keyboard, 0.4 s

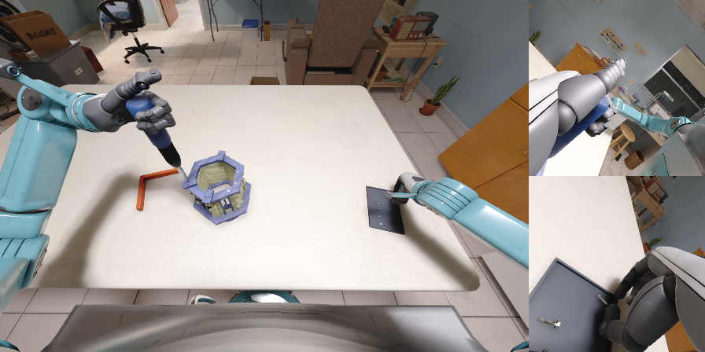R 430 513 281, 10 99 4, 45 -9 89, 3, tips 18 34 107, 18 60 108, 6 43 74. L -165 175 199, 64 0 -77, -77 -1 -64, 0, tips 67 -94 80, 22 -49 82, 5 -43 79. Base. Head 0 55. Camera 524, 0 82 57, 100 0 0

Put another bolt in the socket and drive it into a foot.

-
